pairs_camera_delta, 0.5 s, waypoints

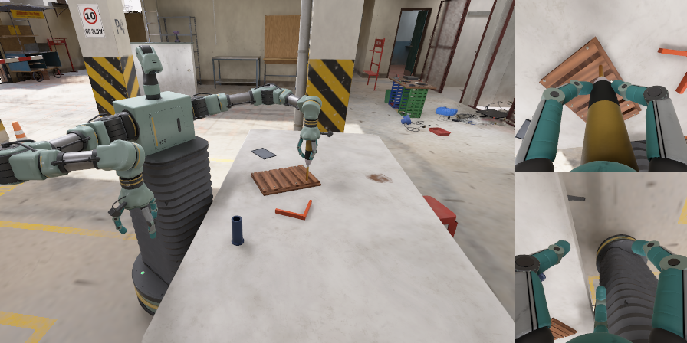R -353 167 827, 0 88 47, -73 -32 60, 96, tips 0 -56 147, 48 28 147, -49 28 147. L 249 -77 1300, 3 90 43, 24 42 -88, 30, tips 0 25 145, 17 -11 146, -20 -12 146. Base. Camera 702, 0 -88 -47

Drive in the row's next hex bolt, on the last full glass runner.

R: position x=+0 y=+0 z=+0 rotation rx=+0.2 ry=+0.1 rz=-0.2 grip=+1 thumb thumb_x=+0 thumb_y=+0 thumb_z=+0 index index_x=+0 index_y=+0 index_z=+0 middle middle_x=+0 middle_y=+0 middle_z=+0 | L: position x=+0 y=+6 z=+2 rotation rx=+0.1 ry=-0.1 rz=+0.2 grip=-15 thumb thumb_x=+0 thumb_y=-32 thumb_z=-19 index index_x=-37 index_y=+22 index_z=-31 middle middle_x=+38 middle_y=+24 middle_z=-31 | base forward=+0 left=+0 turn_left=+0.0
